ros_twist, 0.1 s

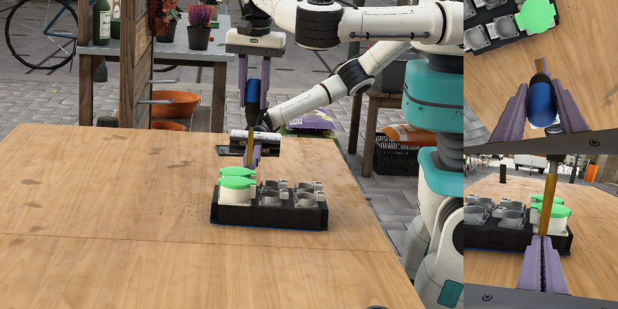R 485 23 825, 0 98 -19, 100 0 0, 3. L 485 35 990, -1 -12 -99, 100 -9 0, 36. Base. Camera 337 1789 1363, 10 -96 -27, -99 -12 6

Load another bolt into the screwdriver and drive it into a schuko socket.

right_twist: {linear: {x: 0.000, y: 0.000, z: 0.000}, angular: {x: 0.00, y: 0.00, z: 0.00}}
right_gripper: {position: 0.000}
left_twist: {linear: {x: 0.004, y: 0.000, z: -0.002}, angular: {x: 0.00, y: -0.02, z: -0.50}}
left_gripper: {position: 0.026}
cmd_vel: {linear: {x: 0.000, y: 0.000}, angular: {z: 0.00}}
